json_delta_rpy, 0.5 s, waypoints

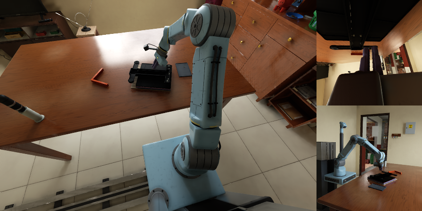R 607 47 117, -6 50 -87, -99 -11 0, 6. Base. Camera 8 168 611, 52 -13 -84, -24 -97 0

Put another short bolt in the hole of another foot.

{"arm": {"position": {"x": -15.2, "y": 134.1, "z": 8.2}, "rotation": {"roll": -18.4, "pitch": -1.8, "yaw": 28.3}, "grip": 0.08}, "base": {"forward": 0.0, "left": 0.1, "turn_left": 0.0}}
